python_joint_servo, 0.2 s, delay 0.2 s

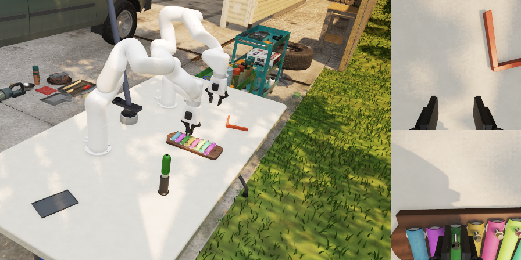R joints 16 25 38 120 -29 46 -19, 367 46 55, 4 -10 -99, 100 4 4, 11. L joints 28 -23 -23 151 -11 50 106, 390 301 150, 0 0 -100, 100 4 0, 45. Camera 1058 -1475 1010, -35 80 -49, 88 46 12
right.servo_j([0.283, 0.438, 0.662, 2.103, -0.503, 0.808, -0.332])
right.gripper.move(0.011)
left.servo_j([0.495, -0.397, -0.406, 2.641, -0.200, 0.876, 1.857])
left.gripper.move(0.045)

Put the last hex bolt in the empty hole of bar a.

right.servo_j([0.350, 0.486, 0.632, 2.032, -0.542, 0.906, -0.288])
right.gripper.move(0.007)
left.servo_j([0.495, -0.397, -0.405, 2.641, -0.202, 0.876, 1.859])
